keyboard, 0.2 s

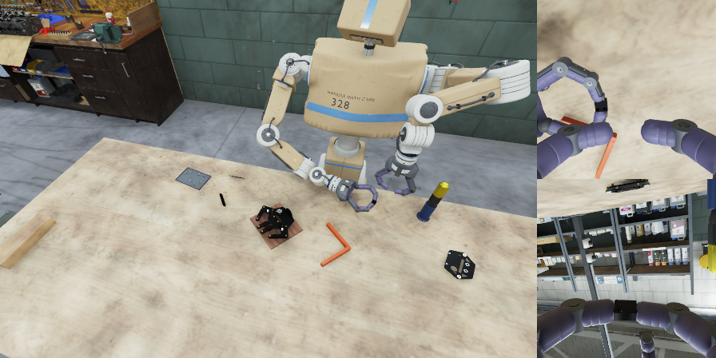R 354 771 575, 80 0 -60, 59 -19 79, 12, tips 0 -15 129, 0 13 129. L 382 696 571, -1 100 0, 80 0 -60, 20, tips 0 19 130, 0 -18 131. Base. Camera 916, -3 73 68, 100 5 0

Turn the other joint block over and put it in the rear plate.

R> s1 i15 l11 x12 L> d32 r9 s9
